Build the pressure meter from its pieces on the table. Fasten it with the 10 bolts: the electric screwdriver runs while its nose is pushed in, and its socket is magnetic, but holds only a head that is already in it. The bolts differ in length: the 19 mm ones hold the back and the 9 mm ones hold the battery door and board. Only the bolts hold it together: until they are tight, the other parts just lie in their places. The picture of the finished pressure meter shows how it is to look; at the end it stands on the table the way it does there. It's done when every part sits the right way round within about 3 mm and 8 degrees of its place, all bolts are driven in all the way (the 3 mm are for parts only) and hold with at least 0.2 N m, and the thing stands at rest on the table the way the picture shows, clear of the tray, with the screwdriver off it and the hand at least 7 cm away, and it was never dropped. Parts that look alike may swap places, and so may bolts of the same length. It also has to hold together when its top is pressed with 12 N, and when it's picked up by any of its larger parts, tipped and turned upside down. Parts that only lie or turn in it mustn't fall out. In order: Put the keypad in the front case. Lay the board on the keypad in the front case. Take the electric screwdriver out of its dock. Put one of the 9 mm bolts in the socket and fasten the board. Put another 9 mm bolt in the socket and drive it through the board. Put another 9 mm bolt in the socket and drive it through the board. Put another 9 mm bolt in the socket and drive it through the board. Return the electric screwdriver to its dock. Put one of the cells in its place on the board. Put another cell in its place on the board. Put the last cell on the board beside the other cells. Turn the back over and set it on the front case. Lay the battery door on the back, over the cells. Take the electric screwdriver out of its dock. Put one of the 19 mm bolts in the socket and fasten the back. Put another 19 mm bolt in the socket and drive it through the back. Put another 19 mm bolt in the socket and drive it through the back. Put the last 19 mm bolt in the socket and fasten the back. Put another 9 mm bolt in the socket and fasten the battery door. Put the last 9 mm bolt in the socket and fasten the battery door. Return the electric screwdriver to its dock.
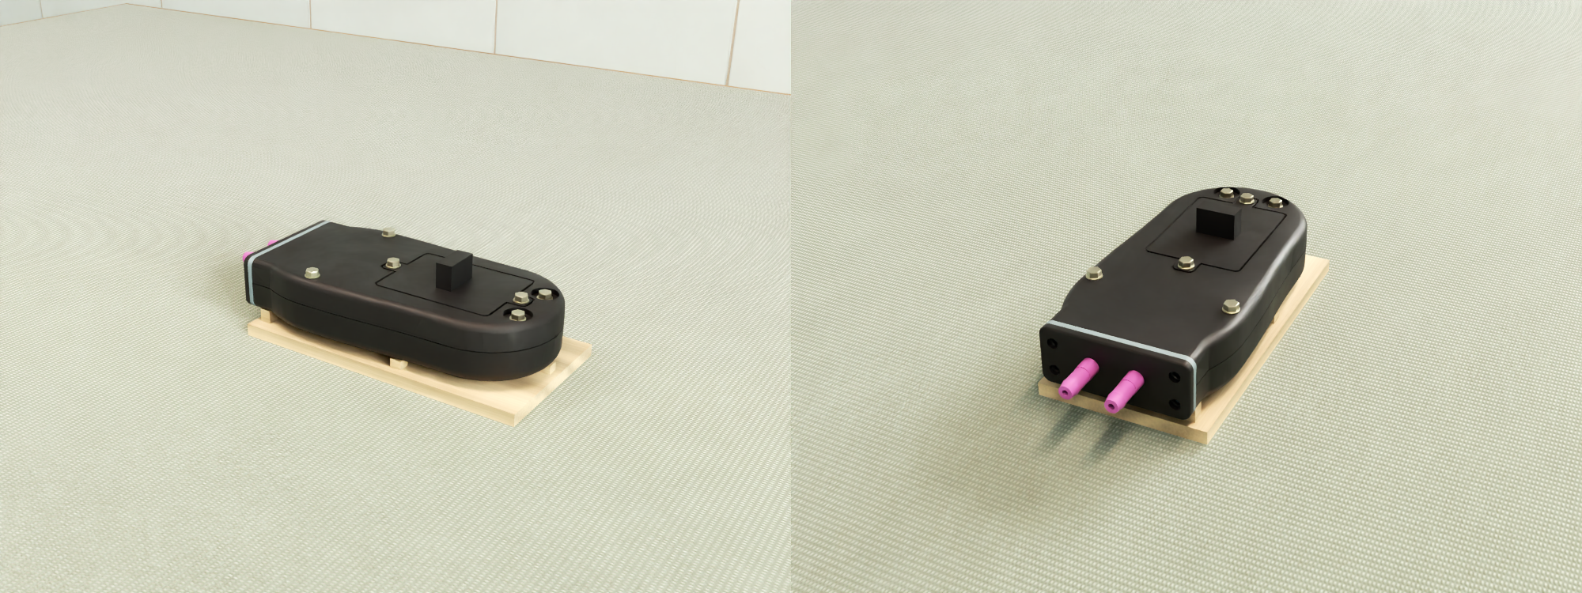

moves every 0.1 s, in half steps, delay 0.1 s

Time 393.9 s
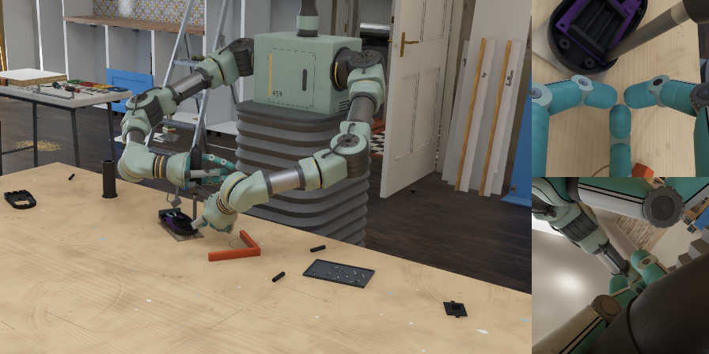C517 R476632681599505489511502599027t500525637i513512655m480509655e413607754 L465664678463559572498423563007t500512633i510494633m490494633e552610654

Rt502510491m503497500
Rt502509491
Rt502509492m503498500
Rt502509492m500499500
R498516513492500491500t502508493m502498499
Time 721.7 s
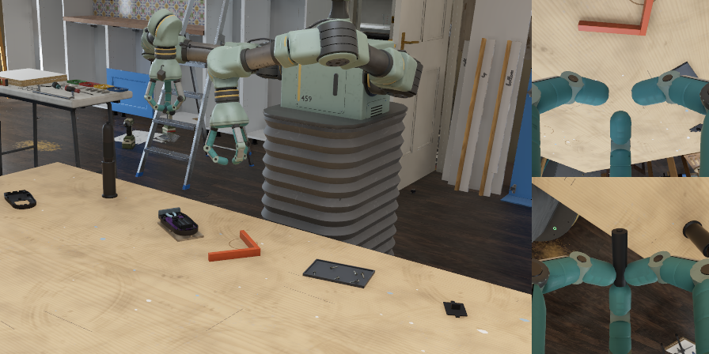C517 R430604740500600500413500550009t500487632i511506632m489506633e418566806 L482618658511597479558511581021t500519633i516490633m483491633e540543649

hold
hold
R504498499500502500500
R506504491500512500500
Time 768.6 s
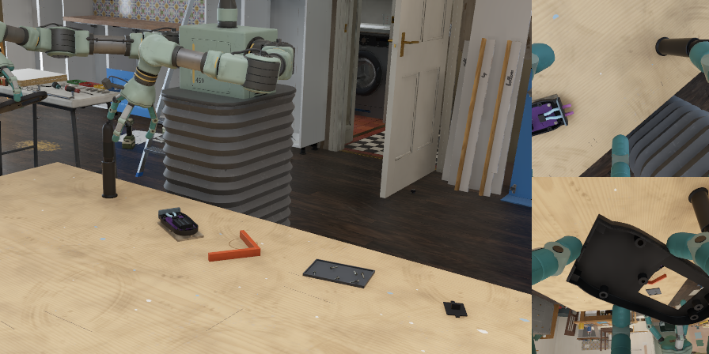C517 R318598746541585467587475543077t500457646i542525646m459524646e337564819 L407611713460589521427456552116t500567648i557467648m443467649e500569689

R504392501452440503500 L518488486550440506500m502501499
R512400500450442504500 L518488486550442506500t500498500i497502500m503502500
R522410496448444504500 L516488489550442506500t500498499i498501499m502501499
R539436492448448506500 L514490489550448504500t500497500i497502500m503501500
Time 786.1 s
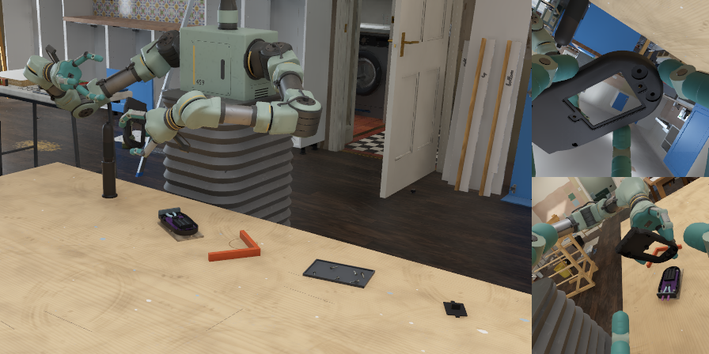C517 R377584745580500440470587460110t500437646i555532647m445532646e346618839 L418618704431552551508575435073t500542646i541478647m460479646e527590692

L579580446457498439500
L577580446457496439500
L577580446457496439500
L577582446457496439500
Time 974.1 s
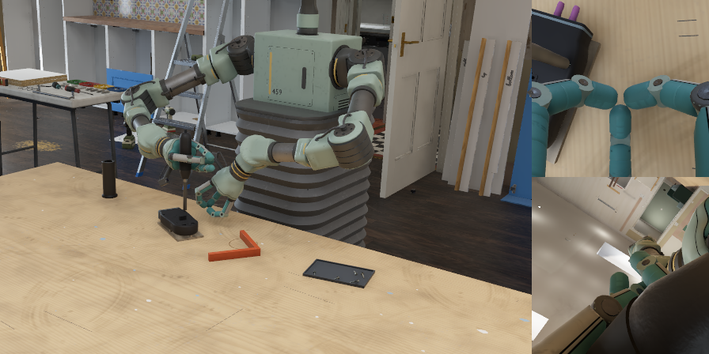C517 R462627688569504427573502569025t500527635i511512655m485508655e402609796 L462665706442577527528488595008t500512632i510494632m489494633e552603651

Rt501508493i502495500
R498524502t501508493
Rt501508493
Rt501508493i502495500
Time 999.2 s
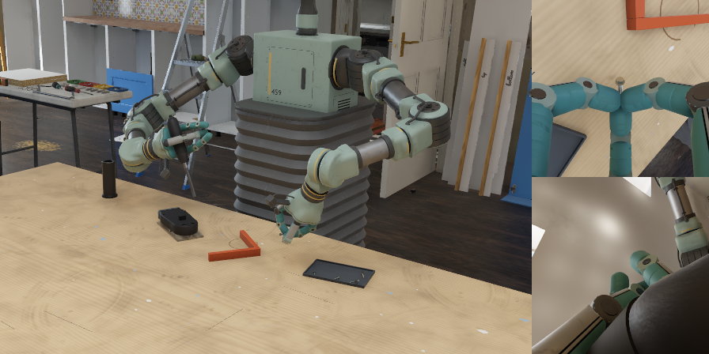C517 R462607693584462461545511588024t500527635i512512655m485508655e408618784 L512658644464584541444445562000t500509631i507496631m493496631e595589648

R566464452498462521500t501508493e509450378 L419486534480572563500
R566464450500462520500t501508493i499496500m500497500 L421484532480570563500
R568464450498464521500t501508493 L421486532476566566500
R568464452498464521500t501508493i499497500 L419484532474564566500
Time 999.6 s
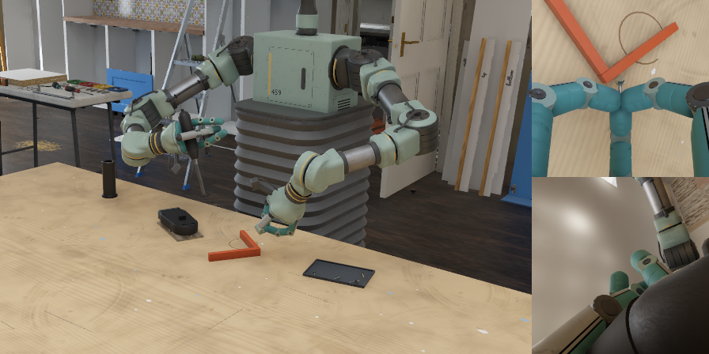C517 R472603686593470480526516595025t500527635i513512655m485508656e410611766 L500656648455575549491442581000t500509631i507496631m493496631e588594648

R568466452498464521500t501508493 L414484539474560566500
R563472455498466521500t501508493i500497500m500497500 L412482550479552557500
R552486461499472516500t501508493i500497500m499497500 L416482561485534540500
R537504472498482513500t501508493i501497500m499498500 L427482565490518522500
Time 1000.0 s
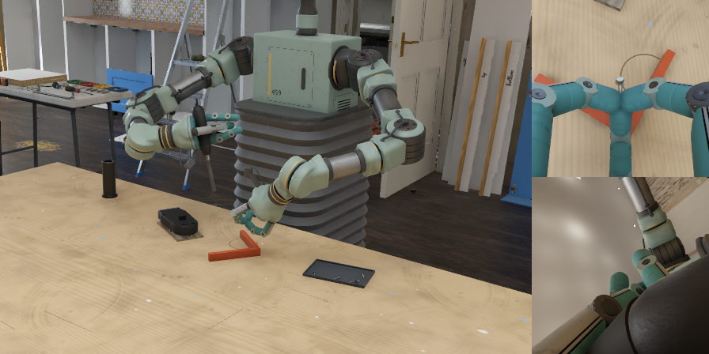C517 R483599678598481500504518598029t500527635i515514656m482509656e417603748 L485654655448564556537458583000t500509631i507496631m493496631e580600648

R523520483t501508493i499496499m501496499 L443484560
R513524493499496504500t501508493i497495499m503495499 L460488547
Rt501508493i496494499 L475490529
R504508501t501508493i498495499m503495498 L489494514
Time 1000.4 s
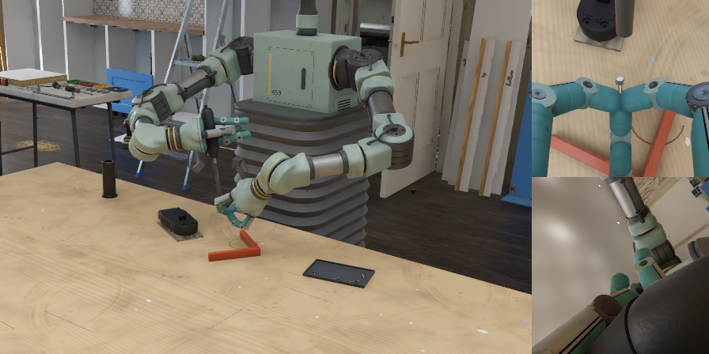C517 R486602676599483504499519598028t500527635i514514656m484509656e421603743 L477652663447564556541461583000t500509631i507496631m493496631e576601648

Rt501508493i497495498m502495498
R503498504t501508493i499496498m502495498
Rt501509492i498495498m500496499
Rt501509492i500496499m499496499
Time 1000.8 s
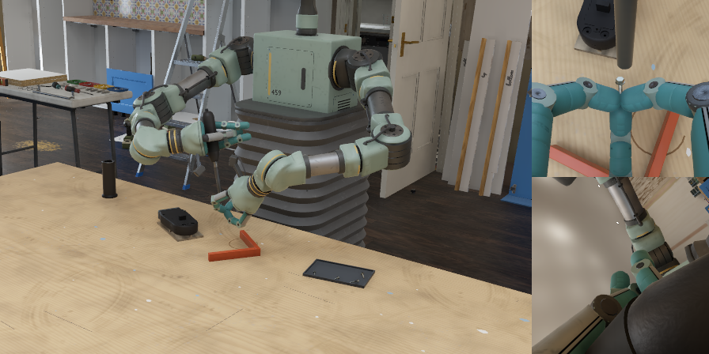C517 R486603675599484504499519598024t500527635i512512655m486508656e421603743 L477652663447563556541462583000t500509631i507496631m493496631e575602648

Rt501509492i501496498m498496498
Rt501509493
Rt501508493i502497498m498497498
R501496504498500502500t501509492i502497498m498497498
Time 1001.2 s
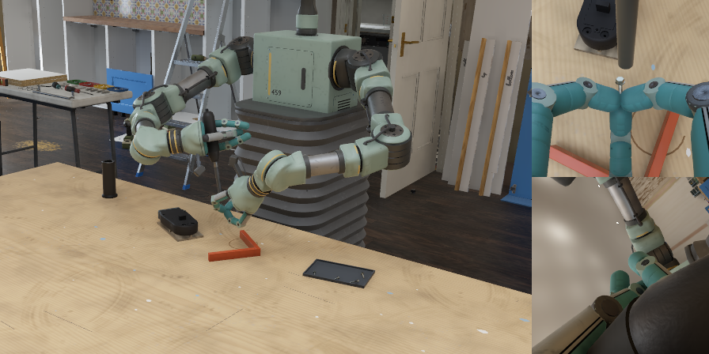C517 R486603675599483504499519598021t500525637i510511654m487507654e421603743 L477652663447563556541462583000t500509631i507496631m493496631e575602648

Rt501509492m497497498
Rt501508493i503498499m497497499
Rt501508493i504500501
Rt501508493i502499501
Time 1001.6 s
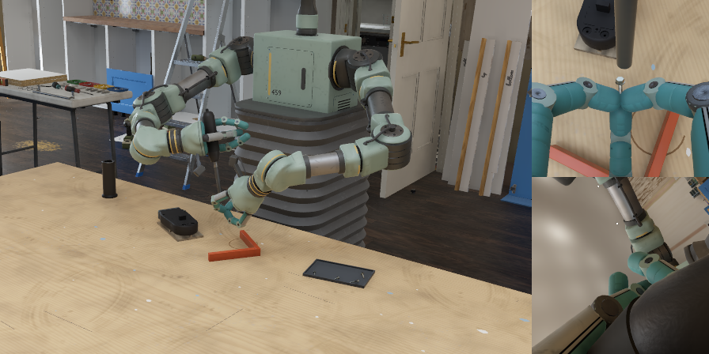C517 R486603675599484504499519598024t500527635i513511653m485506652e421603743 L477652663447563556541461583000t500509631i507496631m493496631e575602648

Rt501508493m498499501
Rt501508493
Rt501508493i500498501m499499501
Rt501508493m500499501
Rt501508493
Rt501508493i498497500
Rt501508493i499498500
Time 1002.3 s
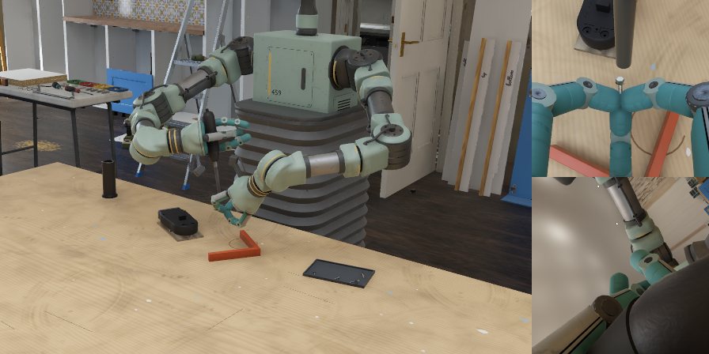C517 R486603675599484504499519598025t500527635i512512655m485508655e421603743 L477652663447563556541462583000t500509631i507496631m493496631e575602648

Rt501508493i498498500m501498500
Rt501508493
Rt501508493
Rt501508493i500498500m501497500
Rt501508493
Rt501508493i501498501
Rt501508493m501497500
Rt501508493
Rt501508493
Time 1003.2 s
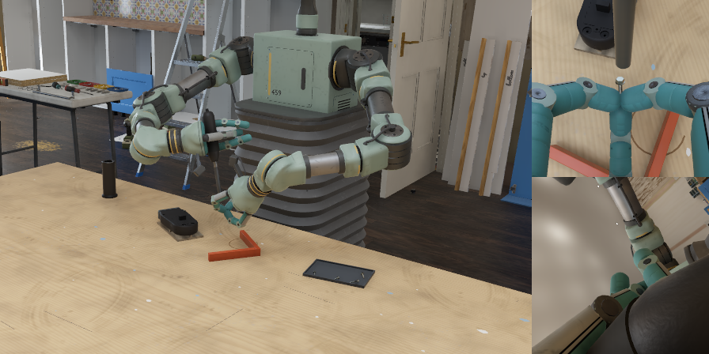C517 R486603675599484504499519598029t500527635i516515657m484509656e421603743 L477652663447563556541462583000t500509631i507496631m493496631e575602648

Rt501508493i497495499
Rt502508493i496495499
Rt501508493m502496500
Rt502508492
Rt502508493i495494498m502495499
Rt502508493m503495499
Rt502508493m503495499
Rt502508493i500497499
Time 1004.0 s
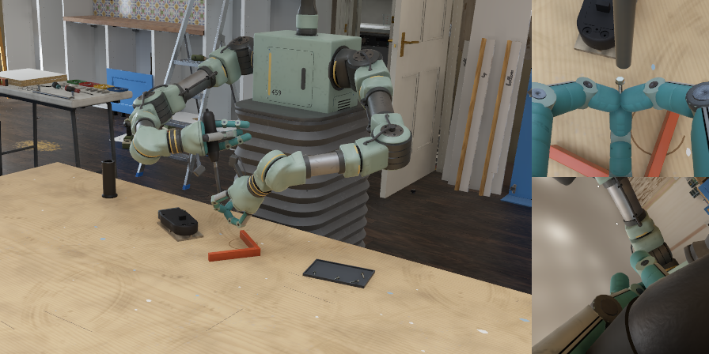C517 R486603675599484504499519598026t500528634i511512655m483509656e421603743 L477652663447563556541462583000t500509631i507496631m493496631e575602648

Rt502508493
Rt502508493i501497500m504494499
Rt502508493i501497500
Rt502508493m506493498
Rt502508493m508492497
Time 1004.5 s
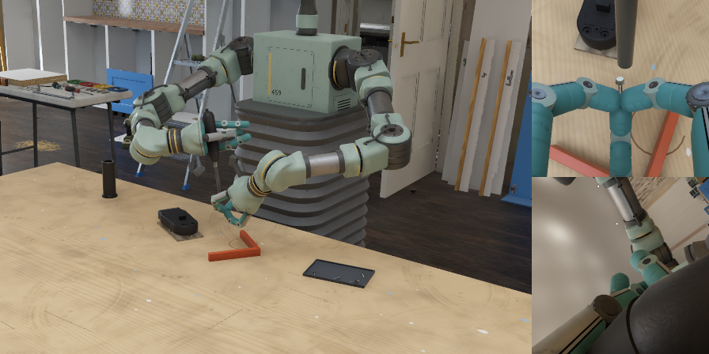C517 R486603675599484504499519598025t500527635i512512655m484509656e421603743 L477652663447563556541462583000t500509631i507496631m493496631e575602648

Rt502508493m508492497
Rt502508493i499497500m501495499
Rt502508493m498497499
Rt502508493i499497500m497497499
Rt502508493i500497500m497496499
Rt502508493m497496499
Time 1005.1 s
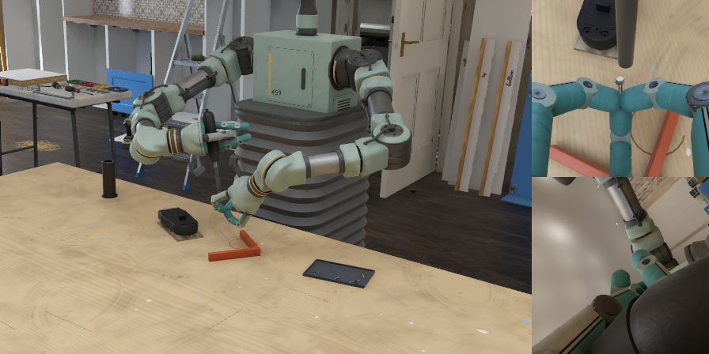C517 R486603675599484504499519598025t500527635i514513656m487507655e421603743 L477652663447563556541462583000t500509631i507496631m493496631e575602648

Rt502508493m496496499
Rt502508493m496497499
Rt502508493m496497498
Rt502508493
Rt502508493m500494497
Rt502508493m498496497
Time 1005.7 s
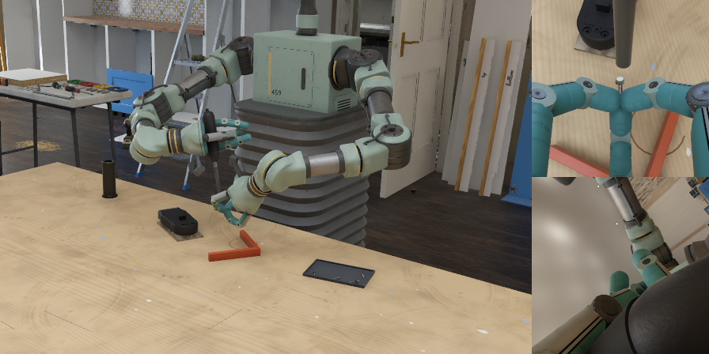C517 R486603675599484504499519598025t500527635i514513656m486506653e421603743 L477652663447563556541462583000t500509631i507496631m493496631e575602648

Rt502508493i498496499m497498499
Rt502508493m495500500
Rt502508493m497500501
Rt502508493m498499501
Rt502508493m499499501
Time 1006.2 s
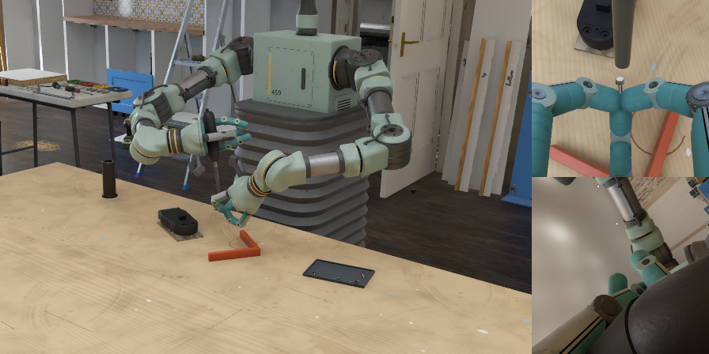C517 R486603675599484504499519598026t500527635i512512655m484508654e421603743 L477652663447563556541462583000t500509631i507496631m493496631e575602648

Rt502508493
Rt502508493m500499501
Rt502508493
Rt502508493m501498501
Rt502508493
Rt502508493i500498500
Rt502508493
R501496504500498502500t502508493m502497500
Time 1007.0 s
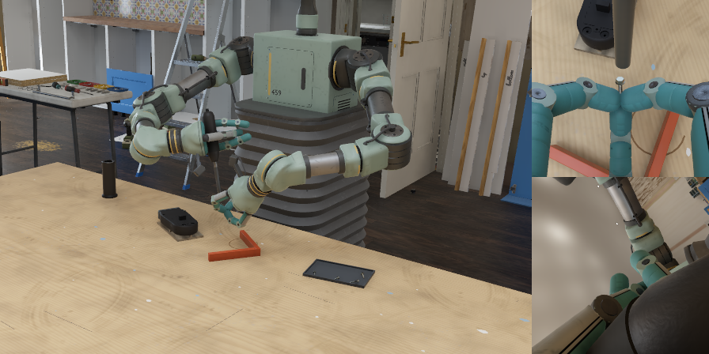C517 R486603675599484504499519598027t500527635i513513656m483509656e421603743 L477652663447563556541462583000t500509631i507496631m493496631e575602648

R502498502498496502500t502508493
R504502501498492502500t502508493
R504504501496492503500t502508493
R506506501496490503500t502508493m504495499
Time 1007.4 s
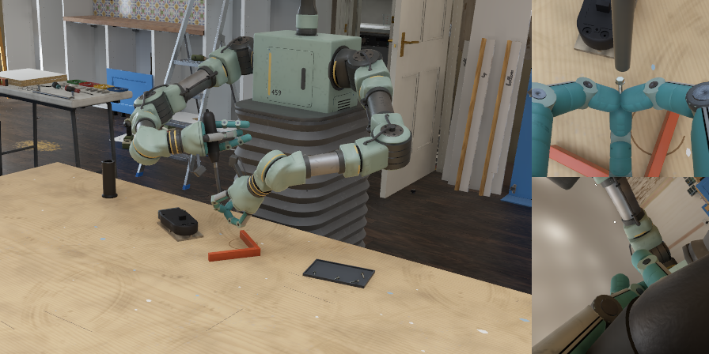C517 R487604675598484507496519598028t500527635i513513656m482510656e423603741 L477652663447563556541462583000t500509631i507496631m493496631e575602648

R506504501496490503500t502508493
R507504503t502508493
Rt502508493i499496499m506494498
R501502504t502508493m506493497
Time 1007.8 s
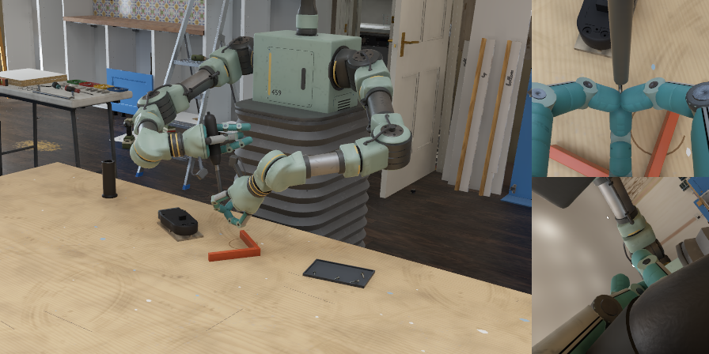C517 R487605675598485512492521598027t500527635i513512655m484510656e425602738 L477652663447563556541461583000t500509631i507496631m493496631e575602648

R501502504t502508493
Rt502508493i499497499m500496499
R501500506t502508493m499496500
R501500506t502508493m500496499
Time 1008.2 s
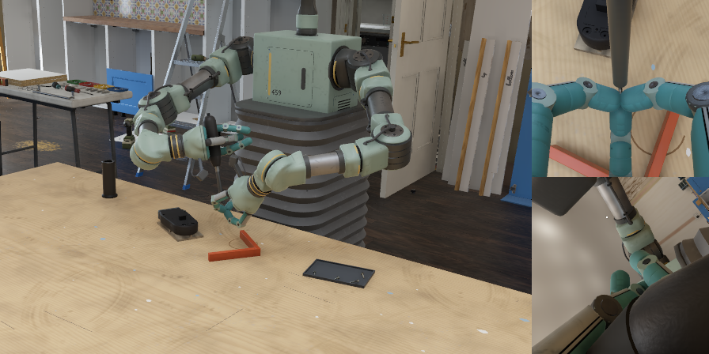C517 R487606675598485512491521597023t500527635i511511654m486507655e426602738 L477652663447563556541462583000t500509631i507496631m493496631e575602648

Rt502508493m500496500
R499500506t502508493i501498501
Rt502508493
Rt502508493m500496499
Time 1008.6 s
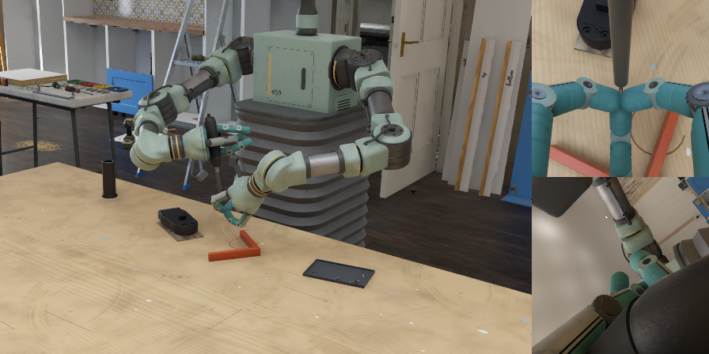C517 R487606675598485512491521597026t500527635i513512655m484508656e426603738 L477652663447563556541462583000t500509631i507496631m493496631e575602648

R499498504t502508493m500497499
R492500512495500497500t502508493m500496499
R482500522486500489500t502508493
R472502534478500480500t502508493m501496499
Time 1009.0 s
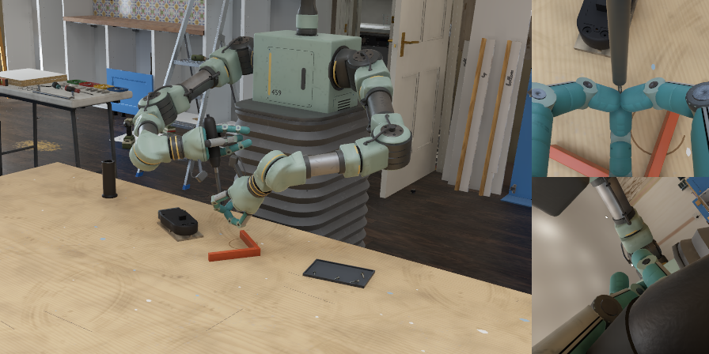C517 R486607676598483512492524597026t500527635i513513656m485507655e425603739 L477652663447563556541461583000t500509631i507496631m493496631e575602648

R465502539473500475500t502508493
R463502540473500475500t502508493m502496499
R465506538475498474500t502508493i498496499m500497500
R470506534477498476500t502508493
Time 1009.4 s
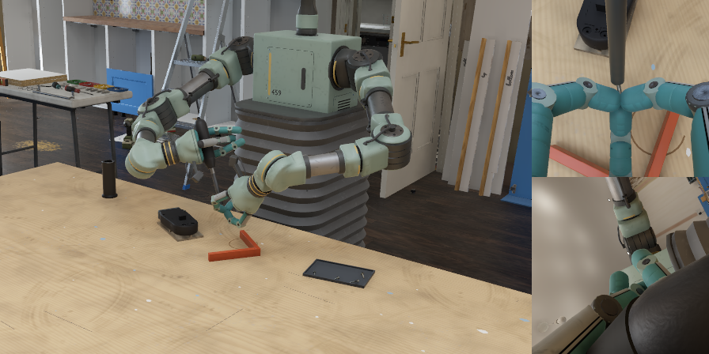C517 R480607681595473515496536593025t500527635i513512656m486507655e425608742 L477652663447563556541461583000t500509631i507496631m493496631e575602648

R474508532479498478500t502508493m500498500
R482502522t502508493
R492494512493500495500t502508493
R503486504501500504500t502508493m500497500
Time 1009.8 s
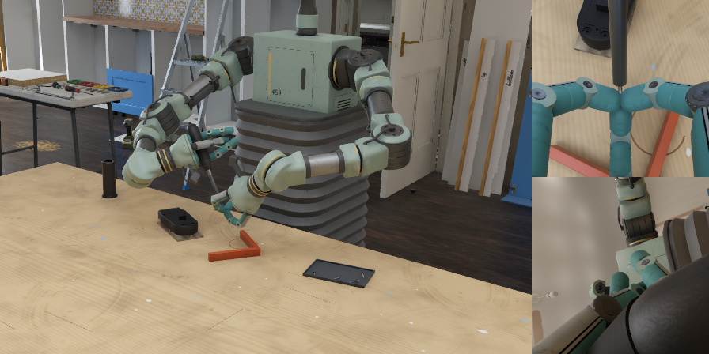C517 R477608684592465518499544590025t500527635i512512655m485508655e426611743 L477652663447563556541462583000t500509631i507496631m493496631e575602648

R508480500506500509500t502508493
R506474501506500511500t502508493
R503466504508500511500t502508493i500498500
R501468506506500509500t502508493
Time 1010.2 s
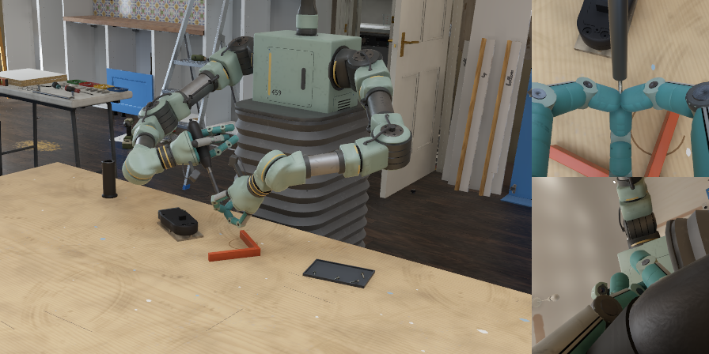C517 R478606684593468517498541591026t500527635i512512655m484509656e424609743 L477652663447563556541462583000t500509631i507496631m493496631e575602648

Rt502508493m502496499 Lm504502498
Rt502508493 Lt500497498i496502497m505502497
R503498504498500500500t502508493 Li495503496
Rt502508493 Lt500496498i494503496m506503496
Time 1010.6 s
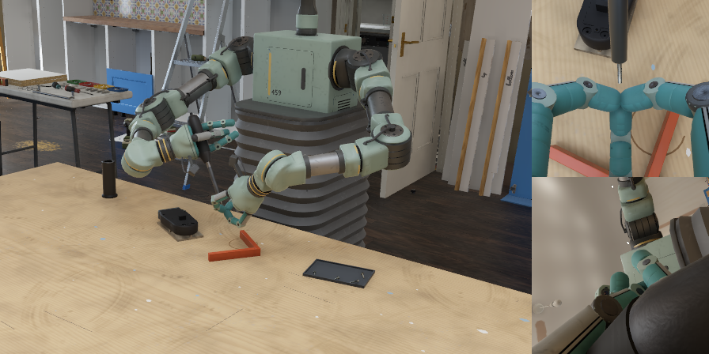C517 R478604684594469516497539592026t500527635i513513655m485508655e423608744 L477652663447563556541462583000t500509631i507496631m493496631e575602648

Rt502508493 Lt500495497i493504495m507503495
R501498504t502508493 Lm507504495
Rt502508493i500496499 Lt500495497
Rt502508493
Rt502508493
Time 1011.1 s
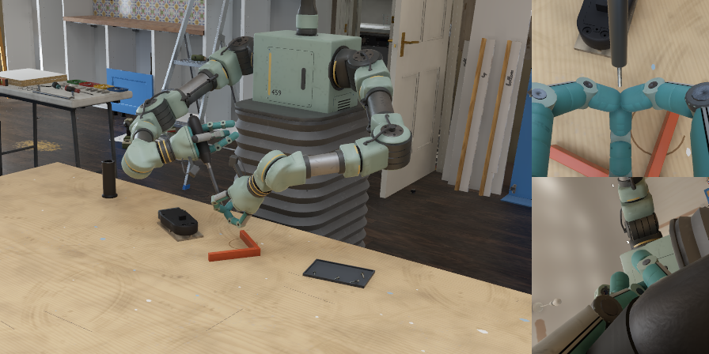C517 R478604684594469517497540592025t500527635i512512655m485508655e423608744 L477652663447563556541461583000t500508631i507496632m493496632e575602648

Rt502508493i499496499
Rt502508493i500497500
Rt502508493
Rt502508493
Rt502508493
Rt502508493i499497500
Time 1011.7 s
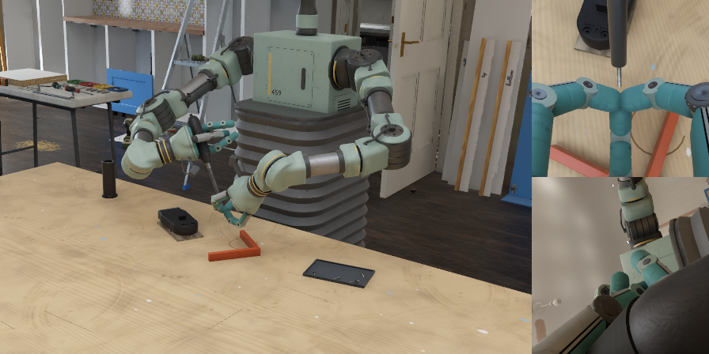C517 R478604684594469517497540592025t500527635i513512655m485508655e423608744 L477652663447563556541462583000t500508632i507496632m493496632e575602648

Rt502508493
Rt502508493m500496500
Rt502508493i499497500
Rt502508493
Rt502508493i500497500m503494498
Rt502508493i500497500m505494498
Rt502508493i499496499m503495498
Rt502508493m500496499
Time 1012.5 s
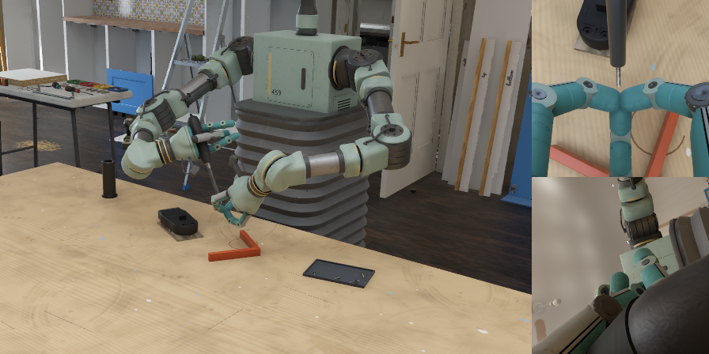C517 R478604684594469517497540592027t500527635i515514656m486508655e423608744 L477652663447563556541462583000t500508632i507496632m493496632e575602648

Rt502508493i499496499
Rt502508493i498495499
Rt502508493m500496500
Rt502508493
Rt502508493m500497500
Rt502508493
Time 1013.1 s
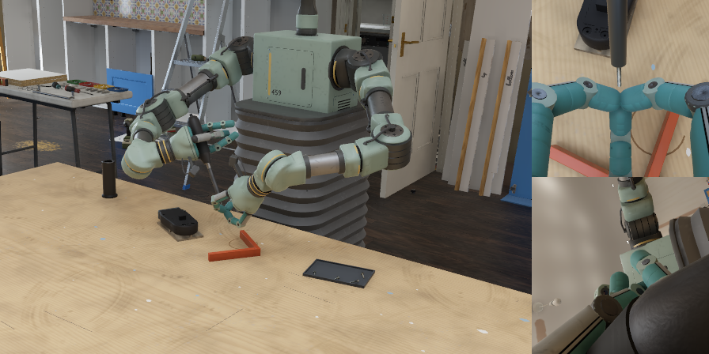C517 R478604684594469517497540592025t500527635i512512655m485508656e423608744 L477652663447563556541462583000t500508632i507496632m493496632e575602648

Rt502508493
Rt502508493
Rt502508493
Rt502508493
Rt502508493i500497499
Rt502508493
Rt502508493
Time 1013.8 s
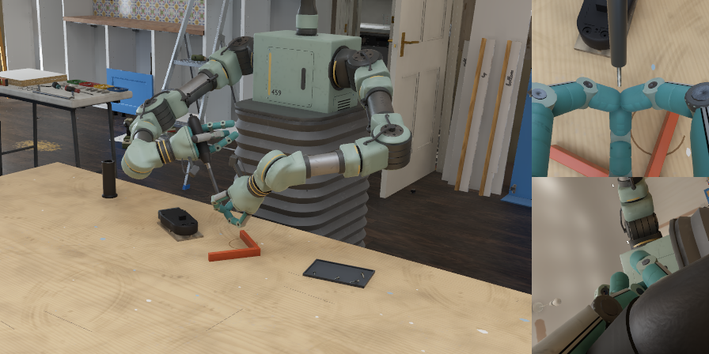C517 R478604684594469517497540592025t500527635i511511654m485508656e423608744 L477652663447563556541462583000t500508632i507496632m493496632e575602648

Rt502508493
Rt502508493i501498501
Rt502508493m501496499
R501492506t502508493
R496480511t502508493
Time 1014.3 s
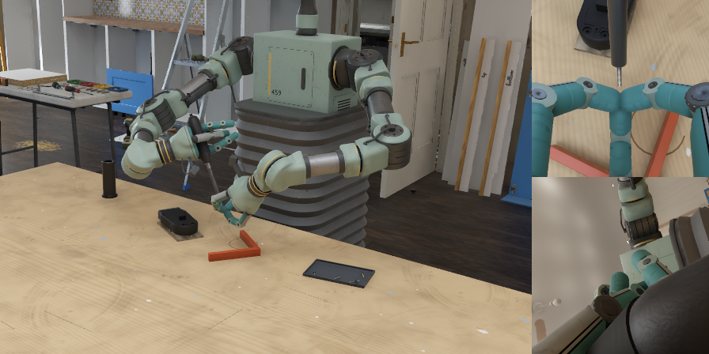C517 R478604684594469517497540592026t500527635i513513656m485508655e423608744 L477652663447563556541462583000t500508632i507496632m493496632e575602648

R488470513500502500500t502508493 L502496500i493504495
R480468510504506499500t502508493 L511496492t500498498i496502497m504502497
R472474501512512498500t502508493 L516500489496496499500t500502500i501500500m499499500
R464488491518520497500t502508493m499497500 L509508504489488496500t500504501i503498501m497498501
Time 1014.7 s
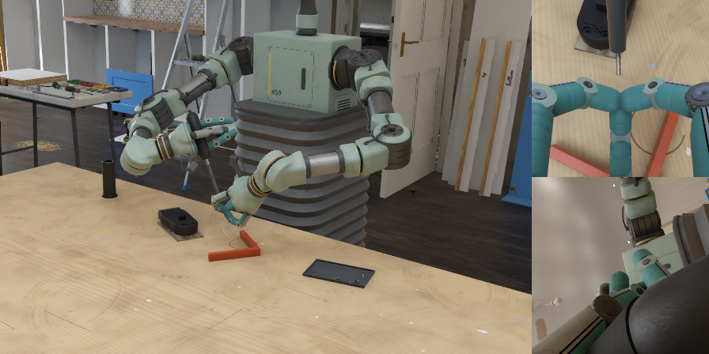C517 R476601685594468515499539592026t500527635i513513656m485507655e420608747 L477652663447563556541462583000t500508631i507496632m493496632e576601648

R460500483523528493500t502508493 L495518527482478493500
R455506476527532493500t502508493i499496499 L481522551476472491500t500502501
R454510474529536492500t502508493 L472524565471468489500
R451512471531536492500t502508493i499496499 L469522569471466489500
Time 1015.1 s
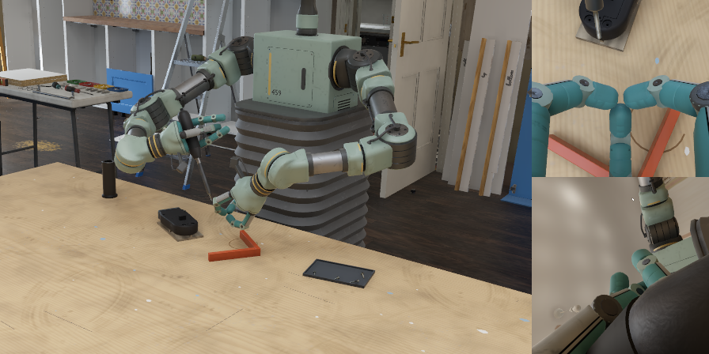C517 R469601681593464495515525596026t500527635i512512655m484508656e417610753 L476656667444572541528470591007t500512633i510494633m490494633e579601648

R451512471531536490500t502508493 L467522572472466491500
R451512469531536490500t502508493 L464522568474466493500
R451512469531538490500t502508493i499497500m501496499 L463522562476470494500
R451512469533538491500t502508493 L460522547483478497500
